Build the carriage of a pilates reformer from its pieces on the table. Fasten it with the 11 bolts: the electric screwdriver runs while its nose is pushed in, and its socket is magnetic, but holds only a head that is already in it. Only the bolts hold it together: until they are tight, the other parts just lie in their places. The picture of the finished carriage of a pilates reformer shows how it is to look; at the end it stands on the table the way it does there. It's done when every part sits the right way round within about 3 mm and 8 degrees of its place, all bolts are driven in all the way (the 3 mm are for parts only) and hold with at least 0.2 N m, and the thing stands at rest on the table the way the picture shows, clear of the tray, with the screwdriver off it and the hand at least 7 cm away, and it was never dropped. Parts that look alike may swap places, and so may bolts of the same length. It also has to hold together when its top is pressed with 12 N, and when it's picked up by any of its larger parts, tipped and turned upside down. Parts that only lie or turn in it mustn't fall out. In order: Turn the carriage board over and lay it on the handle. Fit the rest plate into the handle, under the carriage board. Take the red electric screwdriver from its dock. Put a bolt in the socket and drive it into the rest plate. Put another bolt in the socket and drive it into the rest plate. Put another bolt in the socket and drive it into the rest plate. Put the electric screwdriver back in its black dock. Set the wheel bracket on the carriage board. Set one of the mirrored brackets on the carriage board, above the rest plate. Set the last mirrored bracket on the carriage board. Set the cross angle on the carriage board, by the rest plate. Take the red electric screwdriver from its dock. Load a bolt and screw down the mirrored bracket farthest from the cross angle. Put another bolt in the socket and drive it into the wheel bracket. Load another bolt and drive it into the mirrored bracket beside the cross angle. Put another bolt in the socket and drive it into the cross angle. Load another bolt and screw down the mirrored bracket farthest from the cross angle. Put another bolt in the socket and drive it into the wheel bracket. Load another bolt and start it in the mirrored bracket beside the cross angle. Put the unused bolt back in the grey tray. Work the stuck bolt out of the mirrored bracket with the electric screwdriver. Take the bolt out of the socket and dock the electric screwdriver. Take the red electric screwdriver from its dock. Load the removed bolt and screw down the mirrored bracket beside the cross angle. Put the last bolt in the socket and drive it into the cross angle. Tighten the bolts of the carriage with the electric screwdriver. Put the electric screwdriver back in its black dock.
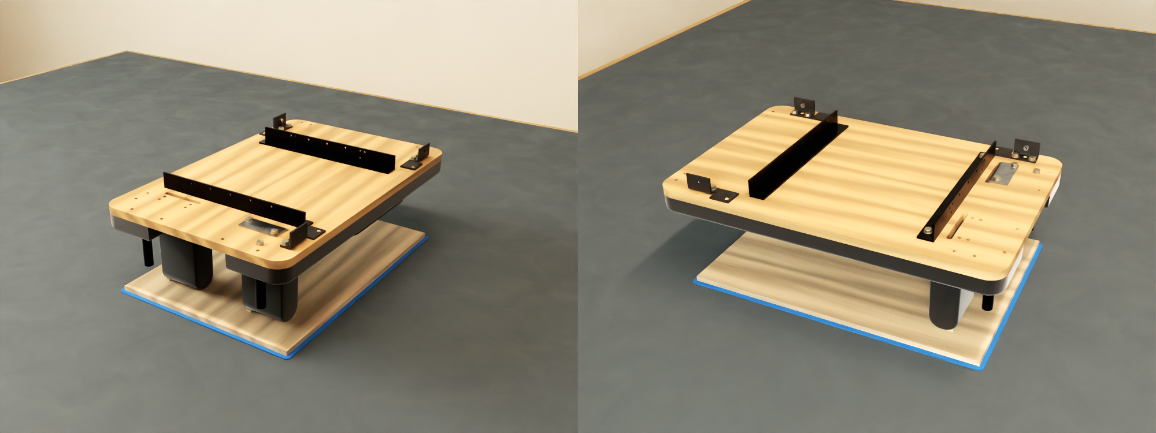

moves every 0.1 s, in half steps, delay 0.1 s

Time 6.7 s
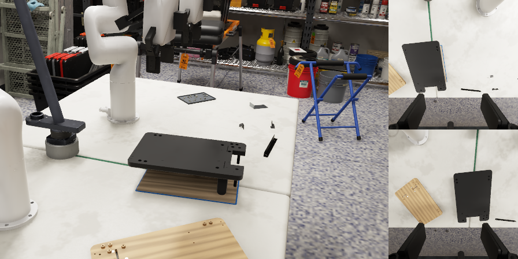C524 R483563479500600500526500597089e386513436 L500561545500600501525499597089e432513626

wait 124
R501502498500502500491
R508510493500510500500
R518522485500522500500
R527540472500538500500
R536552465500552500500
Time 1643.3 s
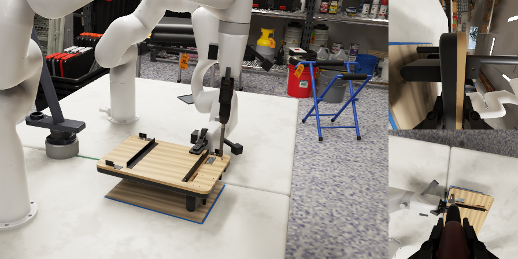C524 R523585496496600496487495401033e428519456 L506631499462503408499400497023e488536587

hold
hold
hold
hold
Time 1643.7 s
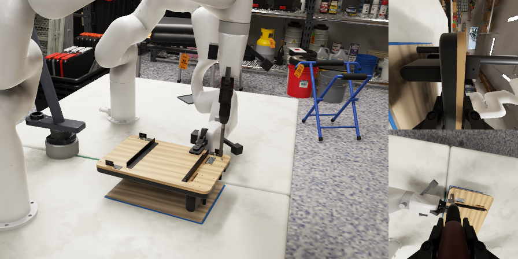C524 R523585496496600495487495401033e428519456 L506631499462503408499400497023e488536587

hold
hold
hold
hold
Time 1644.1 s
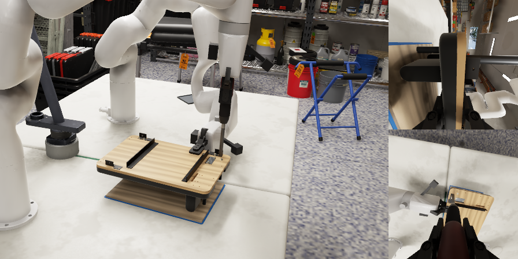C524 R523585496496600495487495401033e428519456 L506631499462503408500400497023e488536587

hold
hold
hold
hold
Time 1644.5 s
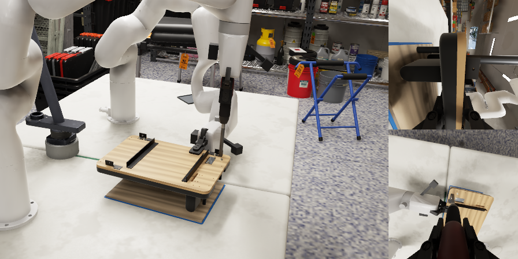C524 R523585496496600495487495401033e428519456 L506631499462503408500400497023e488536587

hold
hold
hold
hold
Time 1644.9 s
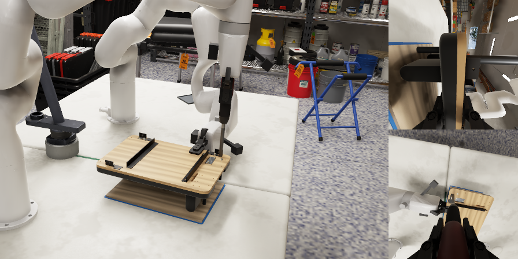C524 R523585496496600495487495401033e428519456 L506631499462503408499400497023e488536587

hold
hold
hold
hold
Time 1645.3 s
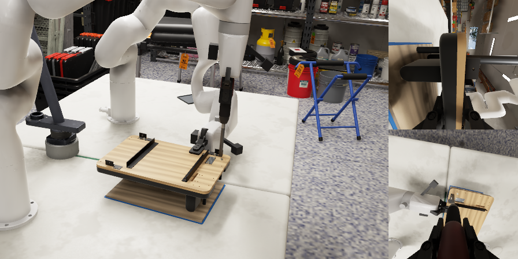C524 R523585496496600495487495401033e428519456 L506631499462503408500400497023e488536587

hold
hold
hold
R500502500
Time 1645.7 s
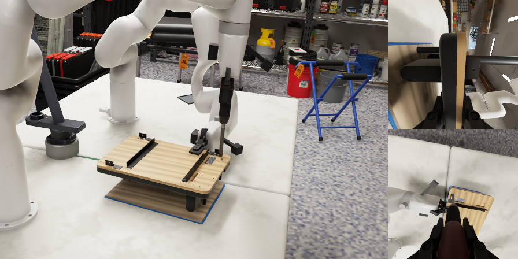C524 R523585496496600495487495401033e428519456 L506631499462503408500400497023e488536587

R500500500
R500502500
hold
hold
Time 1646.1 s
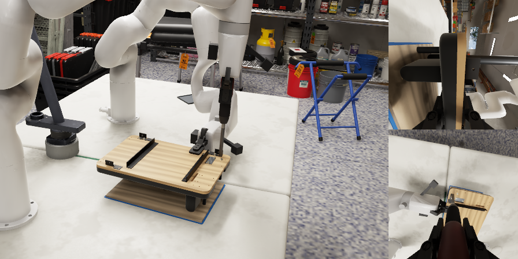C524 R523585496496600495488494401033e428519456 L506631499462503408500400497023e488536587

hold
hold
hold
hold
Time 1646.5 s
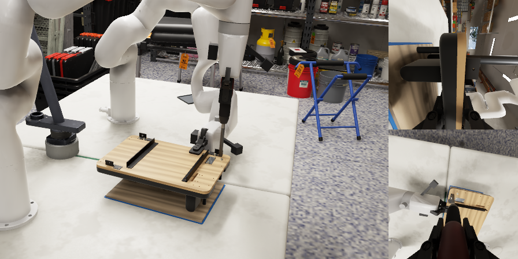C524 R523585496496600495487495401033e428519456 L506631499462503408499400497023e488536587

hold
hold
hold
R500500500
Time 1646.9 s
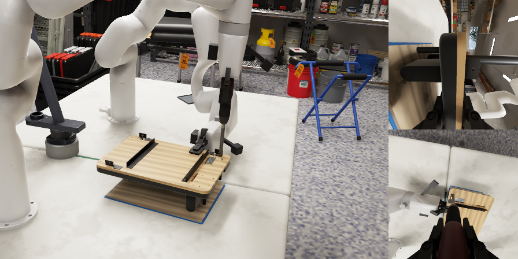C524 R523585496496600495487495401033e428519456 L506631499462503408499400497023e488536587

hold
R501500498
hold
hold
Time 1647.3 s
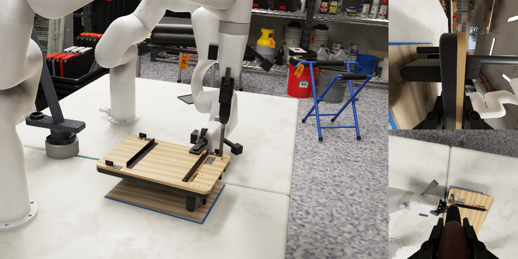C524 R523585496496600495487495401033e428519456 L506631499462503408500400497023e488536587

hold
hold
hold
hold
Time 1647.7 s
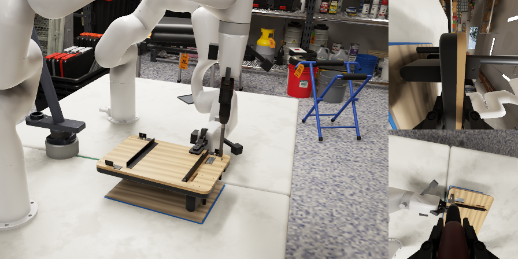C524 R523585496496600495487495401033e428519456 L506631499462503408500400497023e488536587

hold
hold
hold
hold
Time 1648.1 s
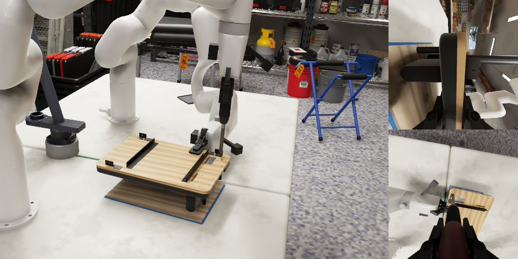C524 R523585496496600495487495401033e428519456 L506631499462503408500400497023e488536587

hold
hold
hold
hold
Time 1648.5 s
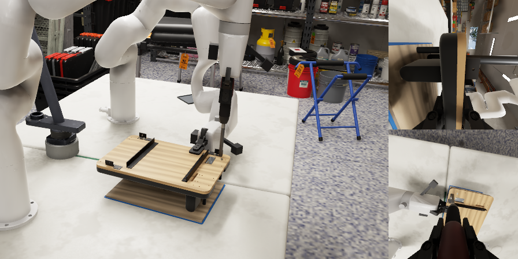C524 R523585496496600495488495401033e428519456 L506631499462503408499400497023e488536587

hold
hold
hold
hold
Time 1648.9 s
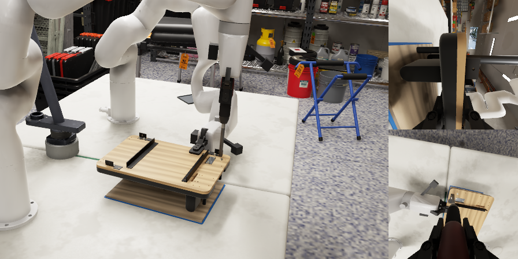C524 R523585496496600495487495401033e428519456 L506631499462503408499400497023e488536587

hold
hold
hold
R500504500
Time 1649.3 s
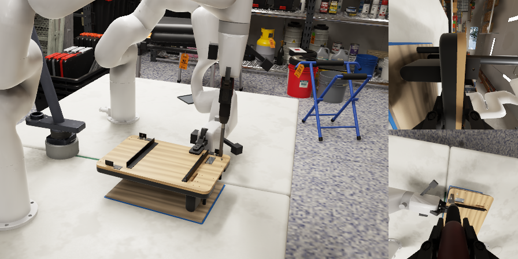C524 R523585496496600495488494401033e428519456 L506631499462503408500400497023e488536587

R500500500
hold
hold
hold
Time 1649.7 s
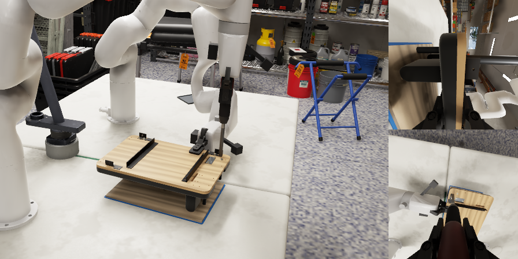C524 R523585496496600495488494401033e428519456 L506631499462503408499400497023e488536587

R501502498
hold
hold
hold
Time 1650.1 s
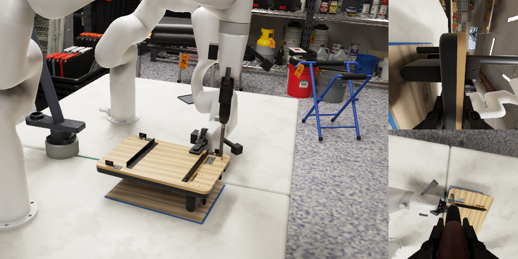C524 R523585496496600495487495401033e428519456 L506631499462502408500400497023e488536587

hold
hold
hold
hold
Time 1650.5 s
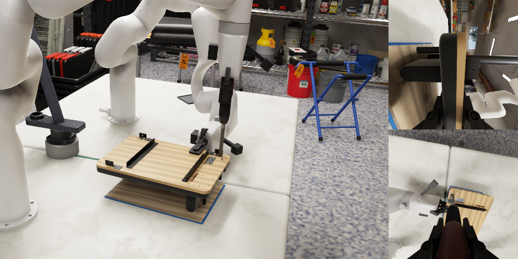C524 R523585496496600495487495401033e428519456 L506631499462503408499400497023e488536587

R502502501
R502502501
R500500500
hold
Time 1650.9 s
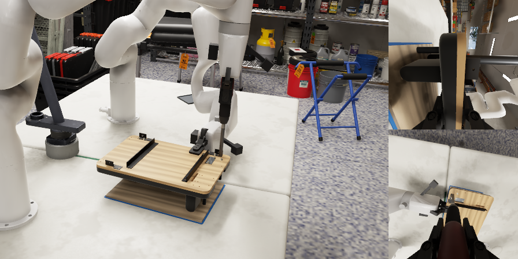C524 R523585496496600495487495401033e428519456 L506631499462503408499400497023e488536587

hold
hold
hold
hold
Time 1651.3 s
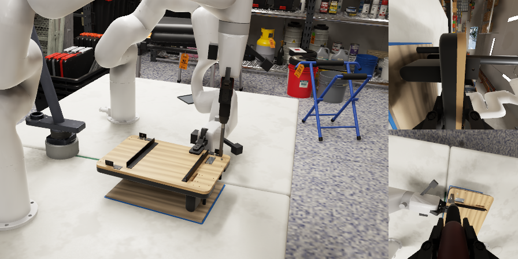C524 R523585496496600495487495401033e428519456 L506631499462503408499400497023e488536587

R502502501
hold
hold
R500502500
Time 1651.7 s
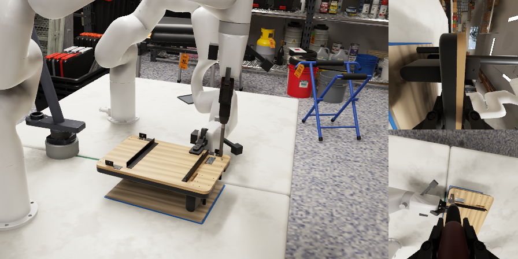C524 R523585496496600495488494401033e428519456 L506631499462503408499400497023e488536587

R500500500
hold
hold
hold
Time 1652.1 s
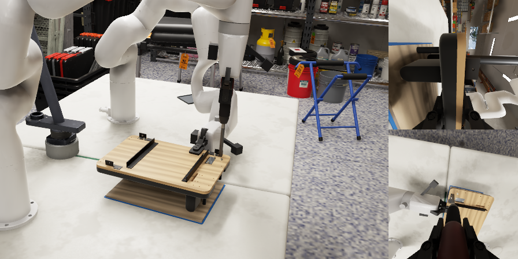C524 R523585496496600495487494401033e428519456 L506631499462503408499400497023e488536587

hold
hold
hold
hold
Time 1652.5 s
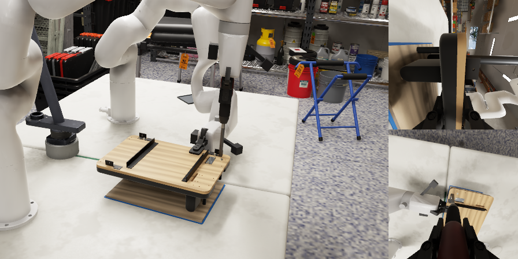C524 R523585496496600495487495401033e428519456 L506631499462503408500400497023e488536587

hold
R501504498
R501500498
hold
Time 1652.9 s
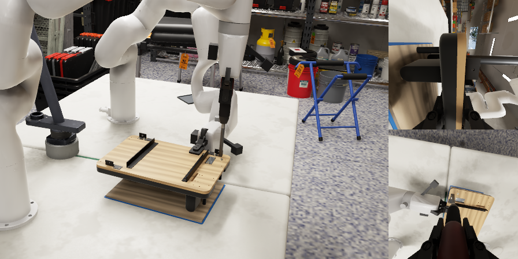C524 R523585496496600496487495401033e428519456 L506631499462503408500400497023e488536587

R500502500
hold
hold
hold
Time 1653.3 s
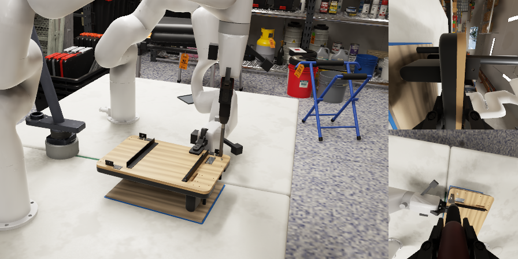C524 R523585496496600495487495401033e428519456 L506631499462503408499400497023e488536587

hold
hold
hold
hold
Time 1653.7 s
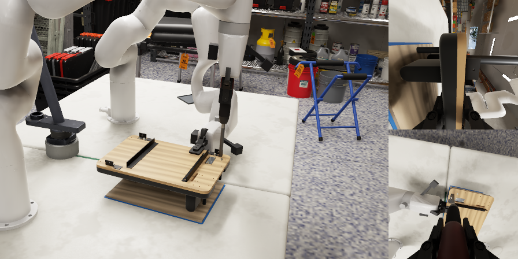C524 R523585496496600495487495401033e428519456 L506631499462503408500400497023e488536587

hold
R501502498
R501500498
hold
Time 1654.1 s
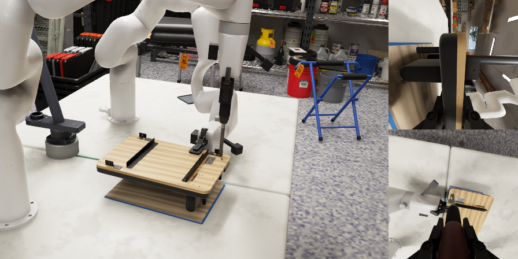C524 R523585496496600496487495401033e428519456 L506631499462503408500400497023e488536587

hold
hold
hold
hold
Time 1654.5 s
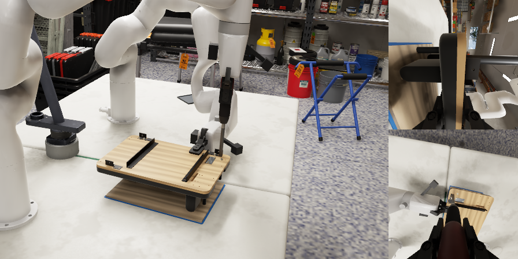C524 R523585496496600495487495401033e428519456 L506631499462503408499400497023e488536587

hold
hold
hold
hold
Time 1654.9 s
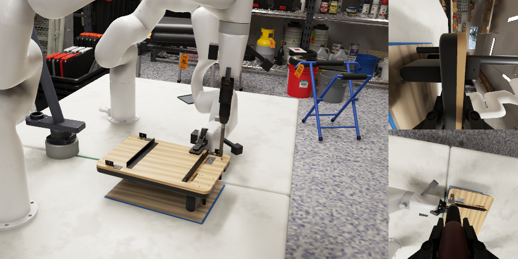C524 R523585496496600495487494401033e428519456 L506631499462503408499400497023e488536587

hold
R500502500
hold
hold
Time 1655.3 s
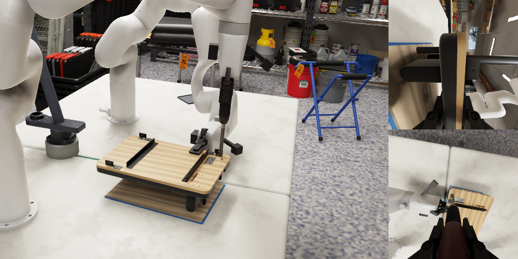C524 R523585496496600495487495401033e428519456 L506631499462503408500400497023e488536587

hold
R500500500
R499502497503498499500
R500504491505500499500 L498504499
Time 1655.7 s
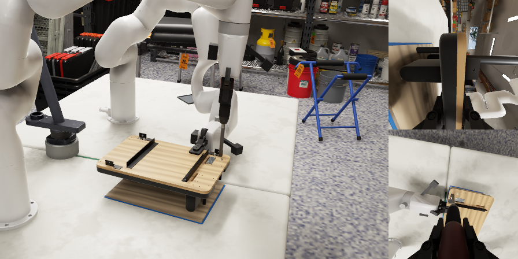C524 R523585496496600496488495401033e428519456 L506631499462503408500400497023e488536587

R500506484511500497500 L498508499
R497508477511502497500 L500510500
R497510473513502498500 L500512500
R498512476514500496500 L500516504
